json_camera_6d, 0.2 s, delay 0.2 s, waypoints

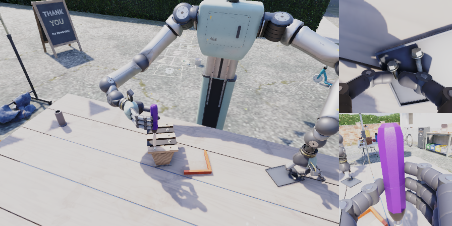R -68 27 804, 78 40 -49, -63 45 -63, 21, tips 0 -21 145, 23 18 146, 0 18 146, -23 18 146. L 614 294 958, 6 80 60, -98 -5 17, 5, tips 0 12 129, 23 -102 129, 0 -10 130, -23 -102 129. Base. Camera 807, 3 -79 -61
{"right": {"position": [-0.068, 0.027, 0.804], "rotation": [0.028, -0.799, -0.601, -0.630, 0.453, -0.631], "gripper": 0.021, "thumb": [0.000, -0.021, 0.145], "index": [0.023, 0.018, 0.146], "middle": [0.000, 0.018, 0.146], "ring": [-0.023, 0.018, 0.146]}, "left": {"position": [0.614, 0.294, 0.958], "rotation": [-0.168, 0.596, -0.785, -0.984, -0.053, 0.170], "gripper": 0.005, "thumb": [0.000, 0.012, 0.129], "index": [0.023, -0.102, 0.129], "middle": [0.000, -0.010, 0.130], "ring": [-0.023, -0.102, 0.129]}, "base": [0.000, 0.000, 0.000]}

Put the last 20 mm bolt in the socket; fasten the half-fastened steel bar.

{"right": {"position": [-0.068, 0.027, 0.804], "rotation": [0.026, -0.800, -0.600, -0.630, 0.453, -0.631], "gripper": 0.006, "thumb": [0.000, 0.009, 0.130], "index": [0.023, -0.001, 0.138], "middle": [0.000, -0.001, 0.139], "ring": [-0.023, 0.002, 0.140]}, "left": {"position": [0.614, 0.296, 0.959], "rotation": [-0.168, 0.600, -0.782, -0.984, -0.061, 0.165], "gripper": 0.002, "thumb": [0.000, 0.009, 0.129], "index": [0.023, -0.103, 0.129], "middle": [0.000, -0.008, 0.131], "ring": [-0.023, -0.103, 0.129]}, "base": [0.000, 0.000, 0.000]}
